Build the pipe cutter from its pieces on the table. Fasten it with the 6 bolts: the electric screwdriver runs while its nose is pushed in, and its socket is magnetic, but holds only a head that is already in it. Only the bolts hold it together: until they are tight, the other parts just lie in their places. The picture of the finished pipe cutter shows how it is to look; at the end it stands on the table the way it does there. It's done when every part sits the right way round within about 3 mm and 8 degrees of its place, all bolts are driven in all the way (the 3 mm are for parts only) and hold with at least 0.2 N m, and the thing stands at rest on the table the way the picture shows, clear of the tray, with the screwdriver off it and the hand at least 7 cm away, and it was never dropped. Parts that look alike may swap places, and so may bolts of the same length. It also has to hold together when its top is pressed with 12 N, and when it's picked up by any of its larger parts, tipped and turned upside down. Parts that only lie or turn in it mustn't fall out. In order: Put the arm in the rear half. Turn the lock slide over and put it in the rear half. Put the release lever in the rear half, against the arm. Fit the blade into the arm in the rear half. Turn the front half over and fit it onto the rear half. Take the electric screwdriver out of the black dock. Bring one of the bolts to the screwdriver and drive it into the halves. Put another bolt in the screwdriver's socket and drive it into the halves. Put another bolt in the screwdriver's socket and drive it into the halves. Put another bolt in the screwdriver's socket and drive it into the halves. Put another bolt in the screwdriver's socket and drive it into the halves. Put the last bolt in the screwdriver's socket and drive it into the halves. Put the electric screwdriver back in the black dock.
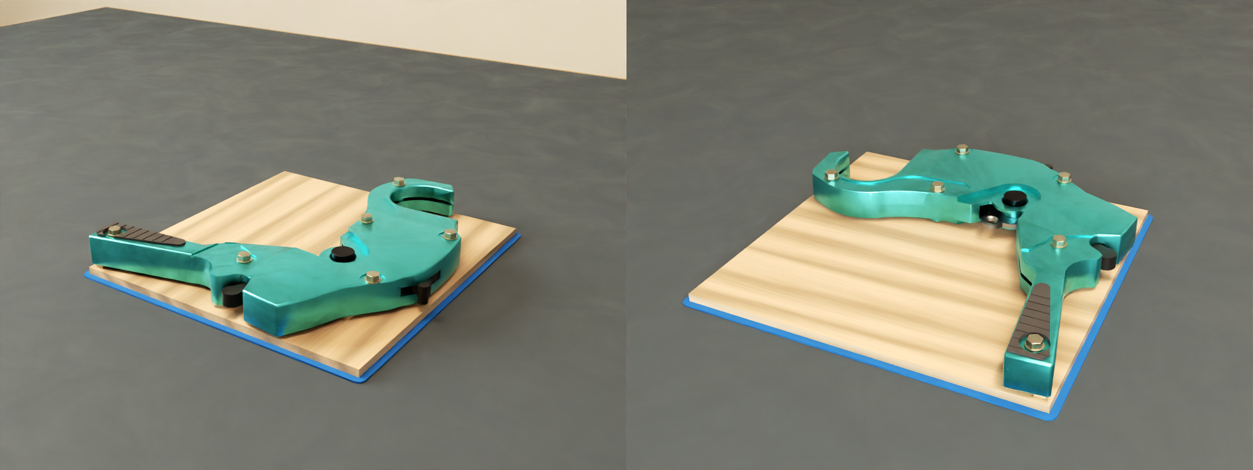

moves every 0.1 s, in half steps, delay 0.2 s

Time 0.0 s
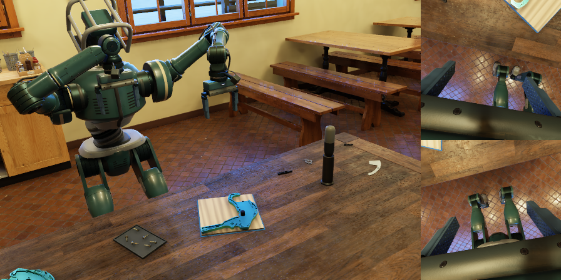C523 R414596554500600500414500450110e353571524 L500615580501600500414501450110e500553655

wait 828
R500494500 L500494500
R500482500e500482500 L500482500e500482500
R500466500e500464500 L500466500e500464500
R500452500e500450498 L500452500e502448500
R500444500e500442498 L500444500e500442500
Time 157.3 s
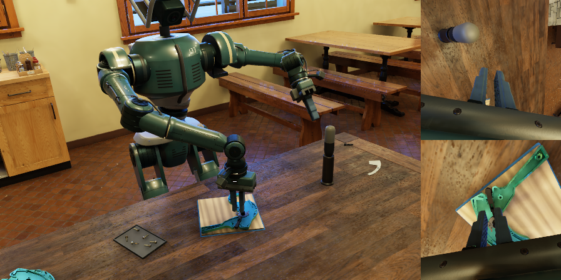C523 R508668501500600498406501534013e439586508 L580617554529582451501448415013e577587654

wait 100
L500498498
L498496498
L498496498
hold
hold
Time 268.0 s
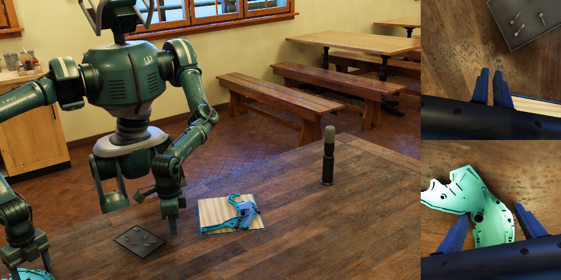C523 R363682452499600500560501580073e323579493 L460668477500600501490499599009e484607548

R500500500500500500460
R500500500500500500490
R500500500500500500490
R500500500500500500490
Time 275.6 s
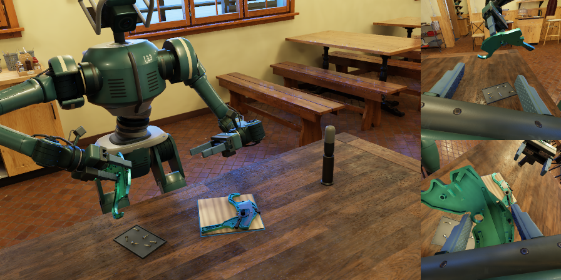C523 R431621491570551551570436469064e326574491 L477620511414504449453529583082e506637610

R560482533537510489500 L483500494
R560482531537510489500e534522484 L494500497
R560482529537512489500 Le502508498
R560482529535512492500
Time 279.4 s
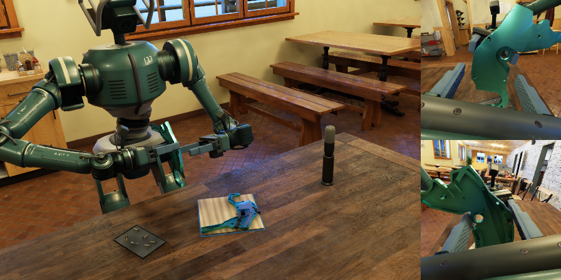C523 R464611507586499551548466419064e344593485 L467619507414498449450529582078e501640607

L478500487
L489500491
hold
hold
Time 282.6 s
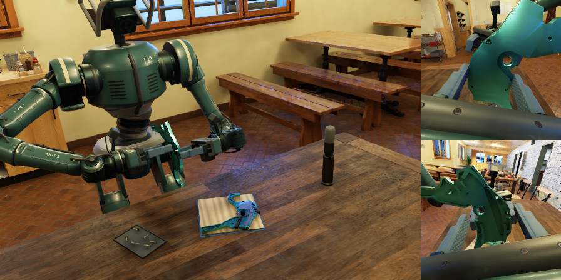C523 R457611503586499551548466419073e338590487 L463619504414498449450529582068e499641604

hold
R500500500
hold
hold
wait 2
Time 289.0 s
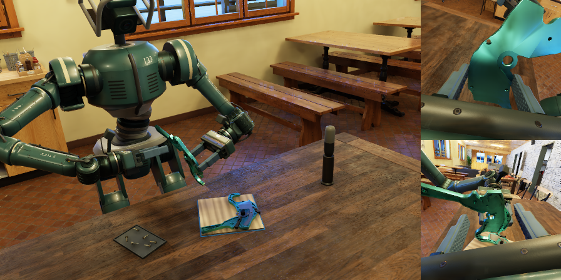C523 R455611502586499551548466419073e337590487 L479632508429548448437489577068e518629609

L558548517552474480500
L556552517550470478500
L556554513545466474500
L560558513543462471500
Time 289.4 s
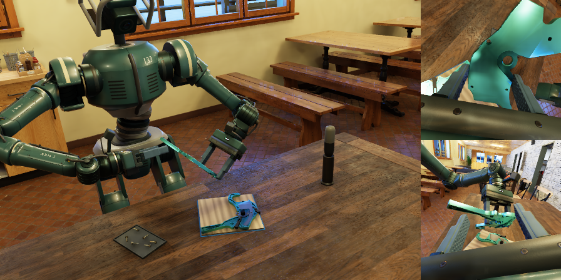C523 R455611502586499551548466419073e337590487 L492643512447576461421473555068e524622606

L560560513539460471500
L558560513539460471500
L554558514539460469500
L552556514537460469500
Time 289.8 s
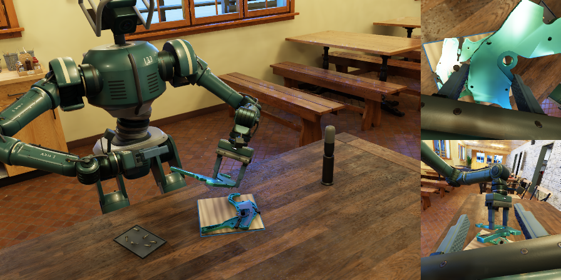C523 R455611502586499551548466419073e337590487 L504656515475594476404480522068e526619601

L548558516533464474500
L538558518526472479500
L524552513516484486500
L509540505
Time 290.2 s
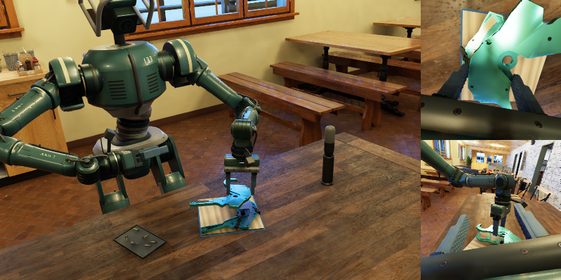C523 R455611502586499551548466419073e337590487 L515668519498600497400498493068e524620595

L500524500500498500500
hold
hold
hold
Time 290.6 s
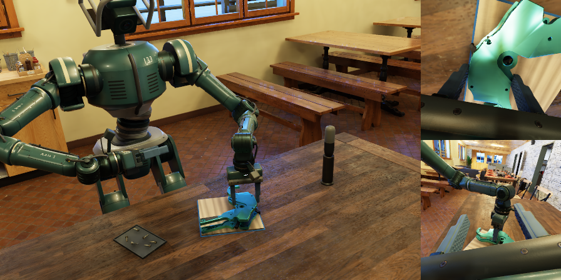C523 R455611502586499551548466419073e337589487 L516674520500600500401500490068e523621594

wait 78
L500500500
L500504500494500499500
L502508502490500497500
L502510502492500497500
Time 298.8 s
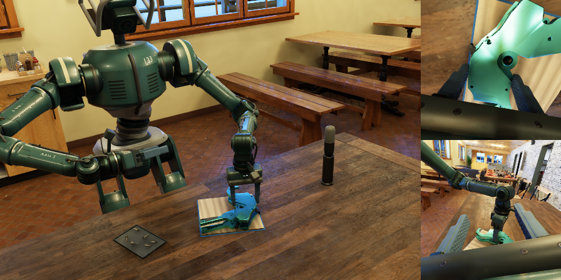C523 R455611502586499551548466419073e337590487 L516674519501600498401501490068e523621595

L502510500494500499500
L500508500
hold
hold
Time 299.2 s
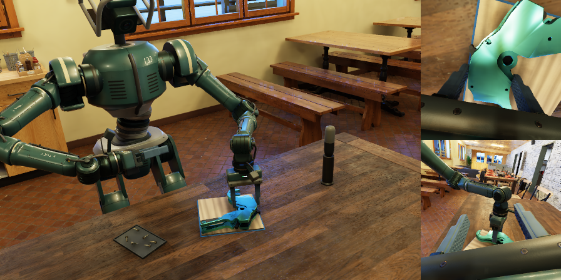C523 R455611502586499551548466419073e337589487 L516676520502600493401501490068e523622598

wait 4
L502502498
hold
hold
hold
L504504498
hold
L503504496
hold
hold
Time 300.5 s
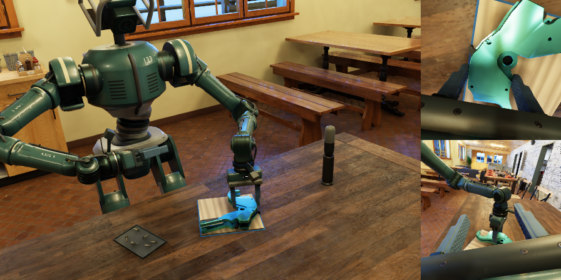C523 R455611503586499551548466419073e337590487 L516676519502600493400501490068e523622598

hold
L500500498502498502500
L500500500504500502500
L498500500506500501500
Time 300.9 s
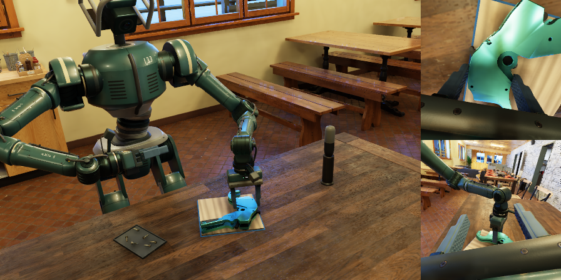C523 R455611502586499551548466419073e337590487 L516677519502600494400502490068e522622597

hold
hold
hold
hold
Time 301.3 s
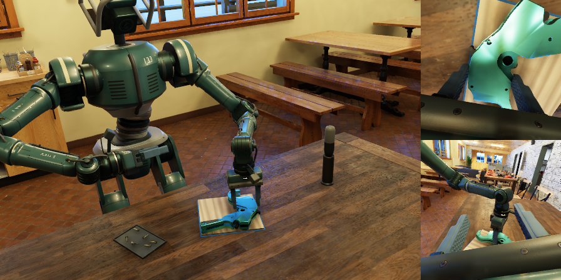C523 R455611502586499551548466419073e337590487 L516677519502600497401502490068e522622596

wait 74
L500498500502498502500
L500498500504498502500
L500502498
L500506498
L500510498
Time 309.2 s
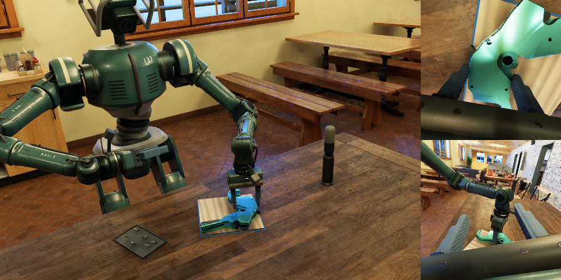C523 R455611502586499551548466419073e337590487 L516677519501600499401501489068e522622594

L502510498
hold
hold
hold
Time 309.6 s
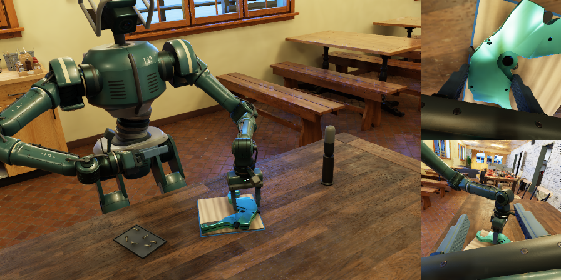C523 R455611502586499551548466419073e337590487 L516679519501600499401501489068e521622594

L500500498
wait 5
L500500498500500500514
L500500498500500500508
hold
hold
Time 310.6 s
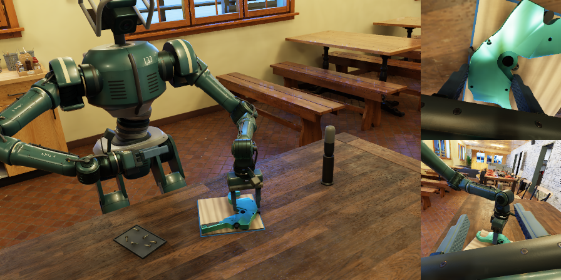C523 R455611502586499551548466419073e337590487 L516679519501600499401501489076e521622594

L500498502
L500490502
L500480502
L500466502
L500456502
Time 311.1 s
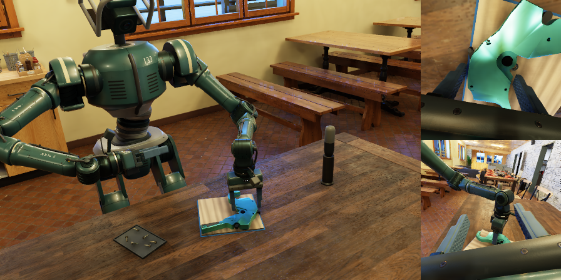C523 R455611502586499551548466419073e337590487 L516677519501600499401501489076e522622594

L500460502
L500470502
L500484500
L500494500
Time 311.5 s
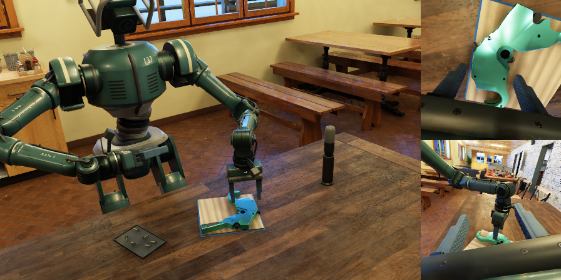C523 R455611502586499551548466419073e337590487 L516669520501600499401501489076e524620594

hold
hold
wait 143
L510496501
L533490504504498498500e514478500
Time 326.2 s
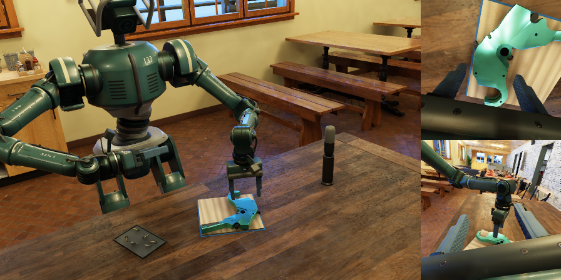C523 R455611502586499551548466419073e337590487 L516668520501600499401501489076e524620594

L563478506507498493500e526462499
L592466513509496491500e536448500
L617450520511492491500e543438505
L637434530509488493500e545424509
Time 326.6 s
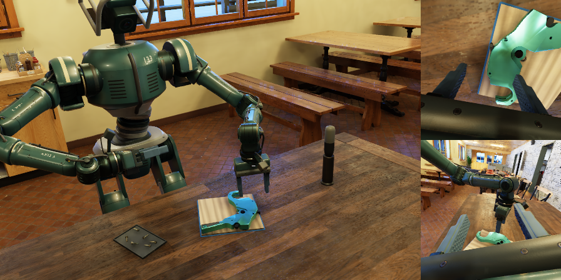C523 R455612502586499551548466419073e337589487 L528664521505600504401506488076e529613594

L648418543509484495500e544416517
L652402556507480495500e541412525
L647392567502478498500e536412534
L638388578498476500500e531414541
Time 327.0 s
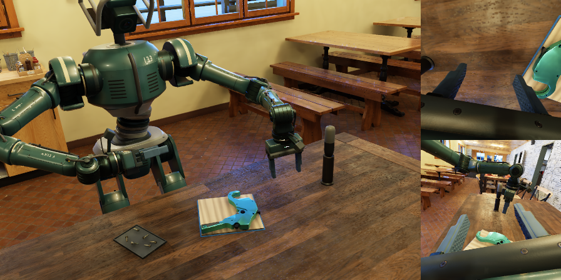C523 R455612502586499551548466419073e337589487 L558647531509599511403511477076e538596598

L623392586494474503500e524422546
L603400586491476505500e516434546
L580414579489480505500
L561432569489482505500e507458539
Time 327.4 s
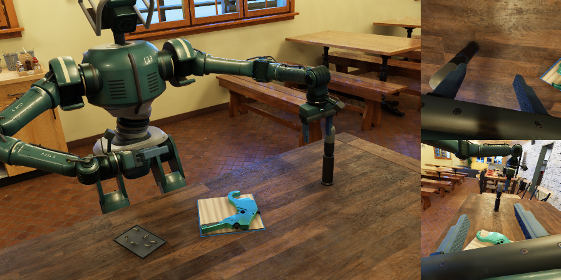C523 R455611502586499551548466419073e337589487 L584624548504600508409507460076e543579607

L543450555491486505500
L527466537492490503500
L510484517
hold
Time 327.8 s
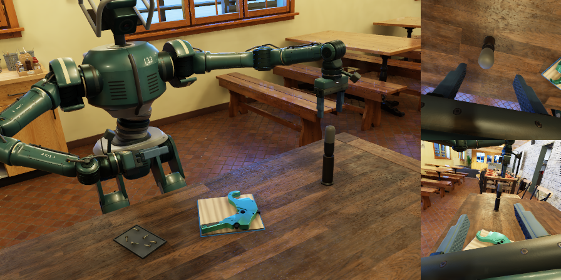C523 R455611502586499551548466419073e337590487 L594613560500600501413501450076e544573613

hold
hold
hold
hold
hold
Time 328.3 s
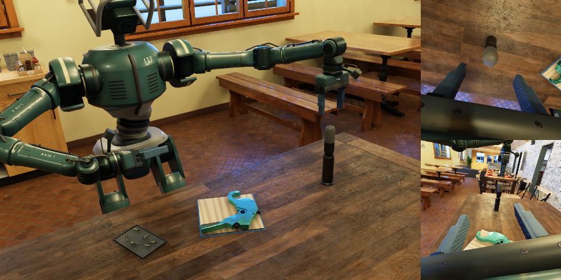C523 R455611502586499551548466419073e337590487 L594612561500600501414501450076e544573614

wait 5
L502504500500500500495
L502516500
L500532500500500500488
L500550502
L500564504500500500493
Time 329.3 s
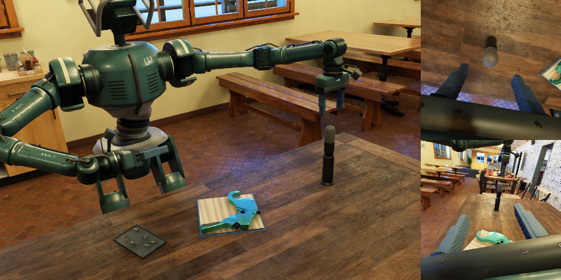C523 R455611502586499551548466419073e337590487 L594616561501600501414501450062e544574614

L501570506e499516512
L500568504500500500496
L500566500
L500564498500500500497
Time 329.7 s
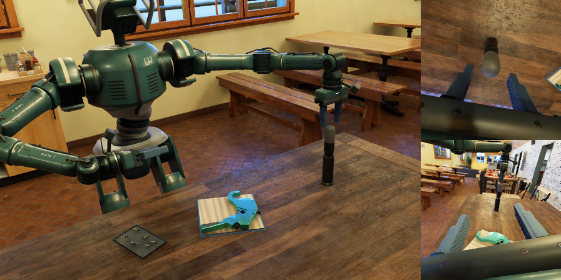C523 R455611502586499551548466419073e337590487 L595628562501600501414501450052e543578616

L502556498
L502546498
L500536498
L500524500
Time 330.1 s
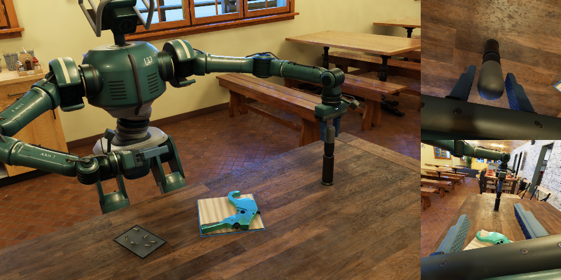C523 R455611502586499551548466419073e337590487 L595640562500600501414501450048e543582615

hold
L500502500498500500503
L500500500498500500460
L500500500500500500460
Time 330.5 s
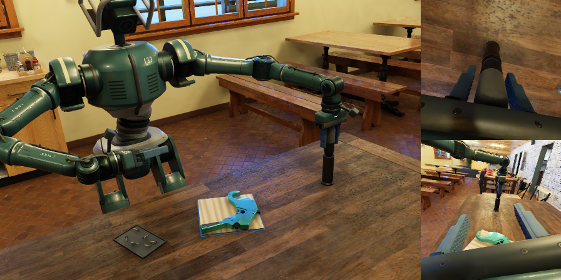C523 R455611502586499551548466419073e337590487 L595645562500600501414501450050e543583615

L500500500500500500460
L500500500500500500464
hold
L500500500
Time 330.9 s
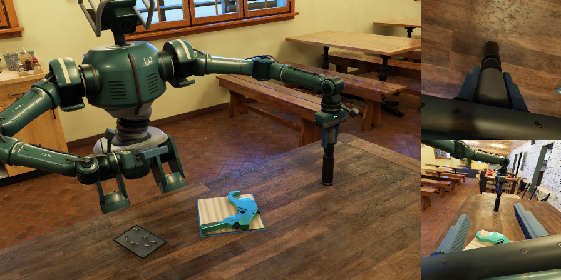C523 R455611502586499551548466419073e337590487 L595645562500600500414500450036e543583615

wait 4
L500494500
L500480500
L500462498
L500440498
L500428498
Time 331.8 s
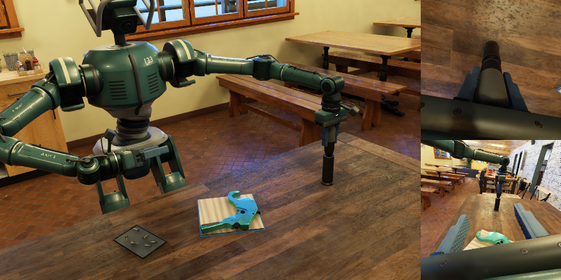C523 R455611502586499551548466419073e337590487 L595641562500600500414500450036e543582615

L502412498
L502402498
L500400500e503462490
L500410500
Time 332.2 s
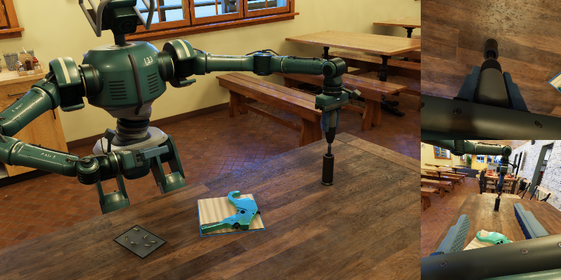C523 R455611502586499551548466419073e337590487 L595621561500600500414500450036e544577615

L500434500
L500460500
L500480500
hold
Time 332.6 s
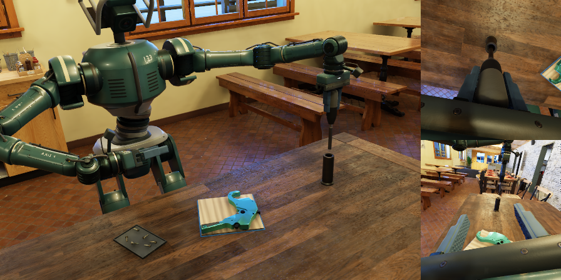C523 R455612502586499551548466419073e337589487 L595610561500600500414500449036e544571613

L500498500
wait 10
B500503500
B500510500
B499519500
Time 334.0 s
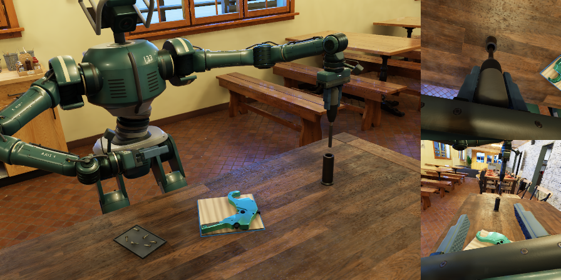C523 R455611502586499551548466419073e337589487 L595609561500600500414500449036e544571613

B499526500
B499529500
B500527500
B500521500
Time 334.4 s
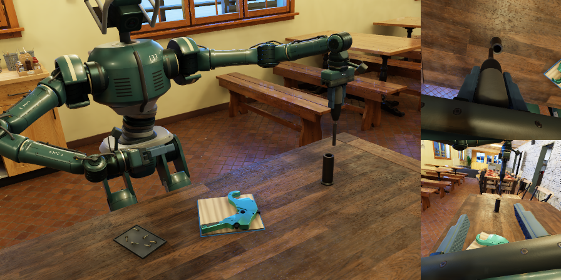C523 R464611508586499551548466419073e346589492 L604609567500600500414500449036e552571618

B500512500
hold
hold
hold
